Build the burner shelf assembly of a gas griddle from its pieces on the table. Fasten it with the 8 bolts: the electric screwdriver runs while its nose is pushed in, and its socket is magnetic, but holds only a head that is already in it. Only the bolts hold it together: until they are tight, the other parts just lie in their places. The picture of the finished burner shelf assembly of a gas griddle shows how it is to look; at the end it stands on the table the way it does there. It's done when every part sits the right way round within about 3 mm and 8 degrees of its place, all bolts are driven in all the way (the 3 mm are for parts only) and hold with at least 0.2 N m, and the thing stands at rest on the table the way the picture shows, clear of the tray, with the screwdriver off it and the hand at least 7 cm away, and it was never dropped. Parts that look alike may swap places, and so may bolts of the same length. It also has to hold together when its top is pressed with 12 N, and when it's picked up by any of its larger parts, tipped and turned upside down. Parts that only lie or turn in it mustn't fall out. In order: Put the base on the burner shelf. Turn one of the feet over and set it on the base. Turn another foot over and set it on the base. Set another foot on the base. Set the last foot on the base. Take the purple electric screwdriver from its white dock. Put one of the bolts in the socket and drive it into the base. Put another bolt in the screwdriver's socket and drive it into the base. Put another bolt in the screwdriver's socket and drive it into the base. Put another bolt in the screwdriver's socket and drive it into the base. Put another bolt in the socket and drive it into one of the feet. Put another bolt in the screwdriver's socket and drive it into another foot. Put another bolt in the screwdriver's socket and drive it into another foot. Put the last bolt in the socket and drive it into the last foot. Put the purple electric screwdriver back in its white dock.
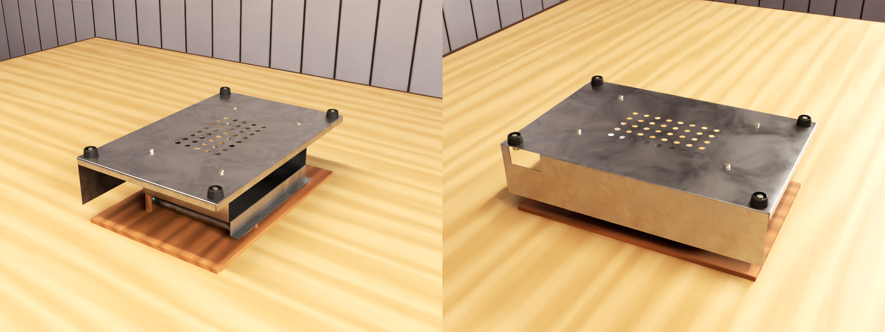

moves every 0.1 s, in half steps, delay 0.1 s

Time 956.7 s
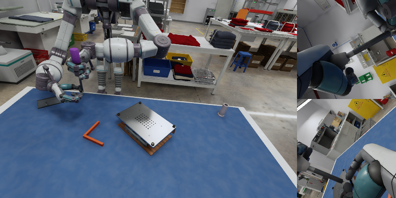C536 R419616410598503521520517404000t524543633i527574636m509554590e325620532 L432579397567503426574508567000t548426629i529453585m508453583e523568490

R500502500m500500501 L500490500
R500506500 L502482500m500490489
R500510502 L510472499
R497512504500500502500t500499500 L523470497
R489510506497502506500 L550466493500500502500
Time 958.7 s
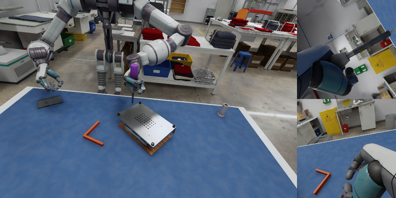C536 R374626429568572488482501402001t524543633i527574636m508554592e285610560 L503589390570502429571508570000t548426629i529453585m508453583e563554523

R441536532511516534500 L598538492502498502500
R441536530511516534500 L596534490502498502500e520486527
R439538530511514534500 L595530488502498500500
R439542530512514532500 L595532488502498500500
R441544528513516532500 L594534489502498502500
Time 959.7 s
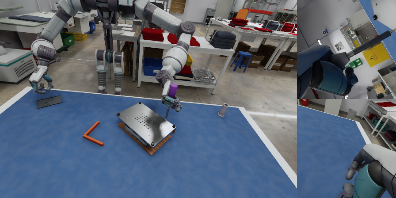C536 R341647444515599492455500411001t524543633i527574636m508554592e280607568 L552607385572502431569509572000t548426629i529453585m507453583e569551535

R465534519511510520500 L537516497
R472526512510508516500e499498492 L527508498i502491486
R485516506 L514504500
hold
R500502502
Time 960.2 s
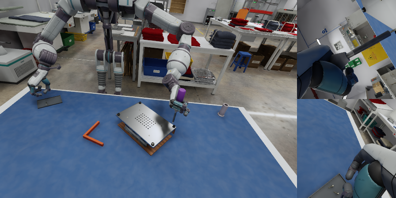C536 R332654448500600499448499415001t524543633i527574636m508554592e280607567 L561612384572502431569508572000t548426629i529453585m507453583e569552536

hold
Lm501490489
hold
hold
Lm500490489
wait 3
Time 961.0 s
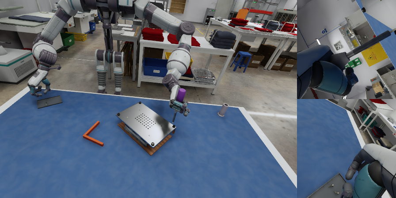C536 R332655448500600500448500415001t524543633i527574636m508554592e280607567 L561612384572502431569508572000t548426629i529453585m508453583e569552536

Li501491486
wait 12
Lm500490490
hold
hold
hold
hold
hold
hold
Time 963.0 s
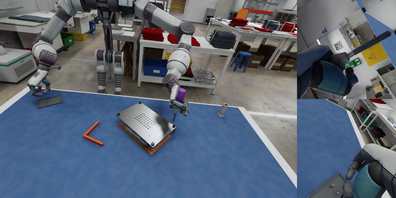C536 R332655448500600500448500415001t524543633i527574636m508554592e280607567 L561612384572502431569508572000t548426629i529453585m507453583e569552536

hold
hold
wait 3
Li502491486
hold
hold
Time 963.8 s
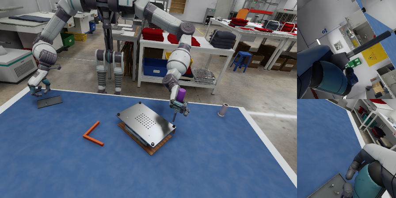C536 R332655448500600500448500415001t524543633i527574636m508554592e280607567 L561612384572502431569508572000t548426629i529453585m507453583e569552536

hold
hold
hold
Lm501490489
hold
hold
Lm500490489
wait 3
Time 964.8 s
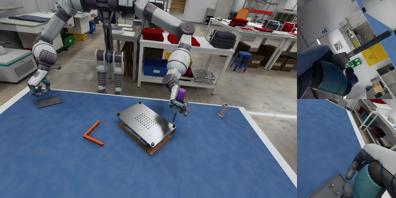C536 R332655448500600500448500415001t524543633i527574636m508554592e280607567 L561612384572502431569508572000t548426629i529453585m508453583e569552536

hold
hold
hold
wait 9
L500498498
L501498492m500490489
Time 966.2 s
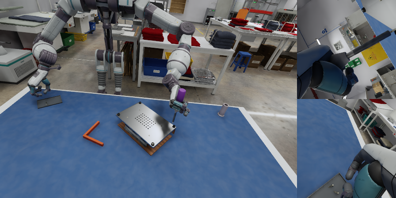C536 R332655448500600500448500415001t524543633i527574636m508554592e280607567 L561612384572502431569508572000t548426629i529453585m508453583e569552536

L504498486i501490486
L505502482
L507504483
L502504488
L501502496
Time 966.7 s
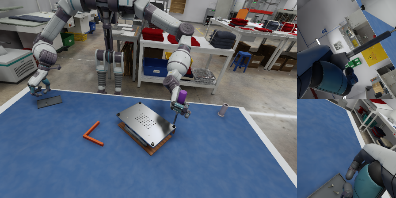C536 R332655448500600500448500415001t524543633i527574636m508554592e280607567 L562612381572502431569508572000t548426629i529453585m508453583e568554533

hold
L500500502
L500500500
L500502500
hold
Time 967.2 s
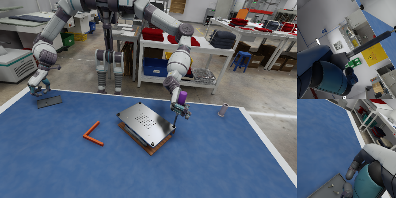C536 R332655448500600500448500415001t524543633i527574636m508554592e280607567 L562613380572502431569508572000t548426629i529453585m508453583e567555533

hold
hold
hold
hold
hold
Li502491486
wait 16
L498496500
L500494500
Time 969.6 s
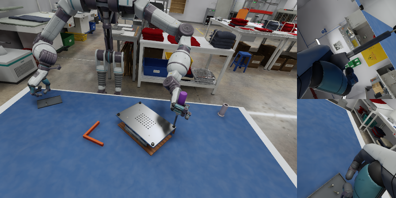C536 R332655448500600500448500415001t524543633i527574636m508554592e280607567 L562613380572502431569508572000t548426629i529453585m508453583e567555533

Lm501490489
L504494501
hold
L502498500
Lm500490489
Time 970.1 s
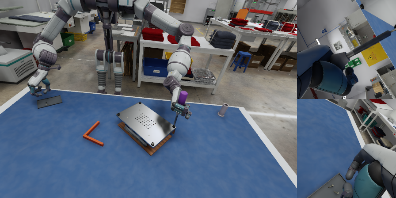C536 R332655448500600500448500415001t524543633i527574636m508554592e280607567 L562613380572502431569508572000t548426629i529453585m508453583e568554533

L500500500
L500500500
L500502500
hold
L500502500
hold
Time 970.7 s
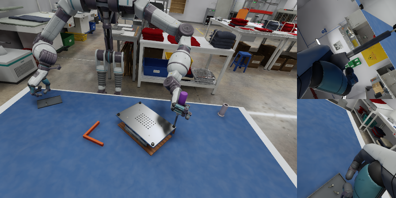C536 R332655448500600500448500415001t524543633i527574636m508554592e280607567 L563613380572502431569508572000t548426629i529453585m508453583e567555533

hold
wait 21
Lm500490489
hold
L500496500
hold
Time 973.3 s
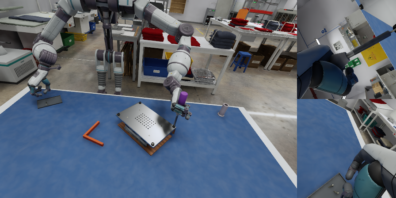C536 R332655448500600500448500415001t524543633i527574636m508554592e280607567 L563613380572503431569508572000t548426629i529453585m508453583e567555533

L500494500
Li501490486
hold
L500498502
hold
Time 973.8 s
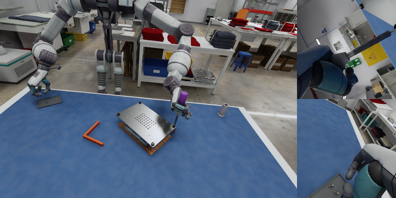C536 R332655448500600500448500415001t524543633i527574636m508554592e280607567 L563613380572502431569508572000t548426629i529453585m507453583e567555533

hold
L500500500
L500502500
hold
L500502502
hold
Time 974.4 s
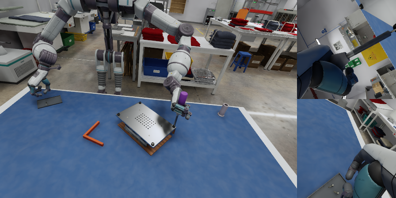C536 R332655448500600500448500415001t524543633i527574636m508554592e280607567 L563613380572502431569508572000t548426629i529453585m507453583e567555533

L500502502
hold
hold
Li502491486
hold
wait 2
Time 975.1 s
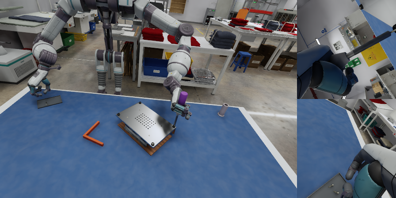C536 R332655448500600500448500415001t524543633i527574636m508554592e280607567 L563613380572503431569509572000t548426629i529453585m507453583e567555533

hold
hold
hold
hold
hold
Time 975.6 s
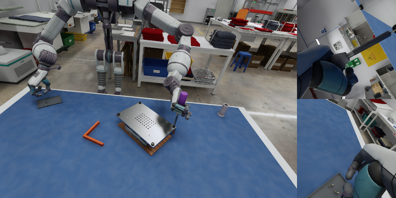C536 R332655448500600500448500415001t524543633i527574636m508554592e280607567 L563614380572503431569508572000t548426629i529453585m507453583e567555533

hold
hold
hold
hold
Lm501490489
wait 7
L500496500m500490489
L498494500
L500494498
L500492498
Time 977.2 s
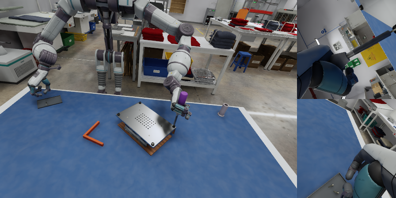C536 R332655448500600500448500415001t524543633i527574636m508554592e280607567 L563613380572503431569508572000t548426629i529453585m508453583e568555533

hold
hold
hold
L500500500
L500502500
L500504500
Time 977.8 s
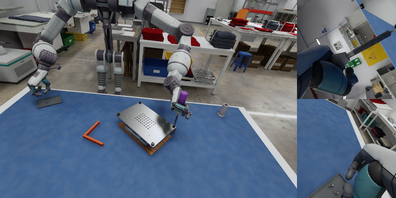C536 R332654448500600500448500415001t524543633i527574636m508554592e280607567 L563613380572502431569508572000t548426629i529453585m508453583e568554533

hold
L500502502
hold
L500502500
hold
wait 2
